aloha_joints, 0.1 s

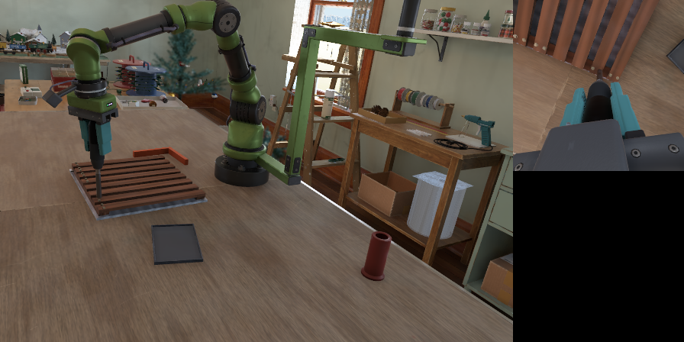R joints -39 34 -36 83 -10 89 119, 437 107 160, -10 -7 -99, -61 80 0, 31. Camera 584 1042 476, -49 -80 -36, -87 48 11
[-0.684, 0.591, -0.626, 1.452, -0.177, 1.560, 2.069, 0.33]

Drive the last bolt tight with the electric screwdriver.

[-0.678, 0.586, -0.634, 1.450, -0.190, 1.572, 2.069, 0.00]
